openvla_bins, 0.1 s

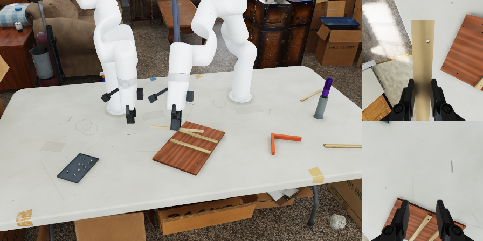R -203 -23 1269, 0 83 56, -1 -56 83, 41. L -18 9 1125, -6 99 14, 19 -12 97, 23. Camera 861, 0 -83 -56

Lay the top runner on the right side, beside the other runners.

128 128 128 128 128 128 117 128 142 141 141 138 128 0
